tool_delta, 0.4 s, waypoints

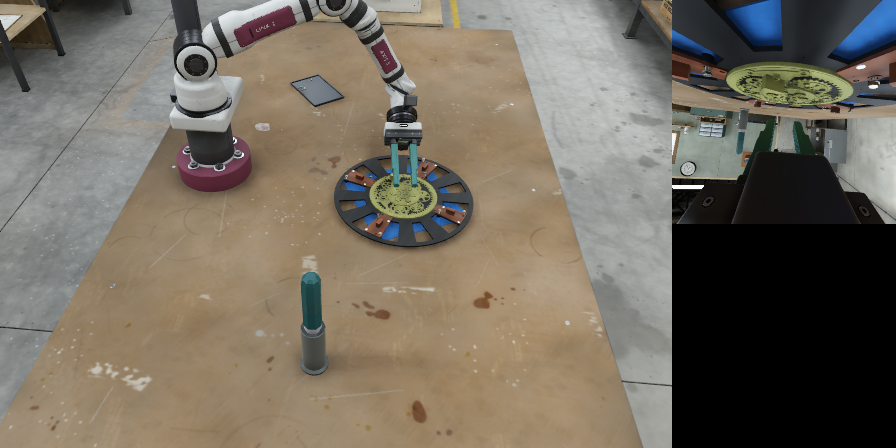R 152 744 914, 0 41 -91, 100 1 1, 26. Camera 1563, 0 69 72, 100 0 0

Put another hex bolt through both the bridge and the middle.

R515447396495528457500
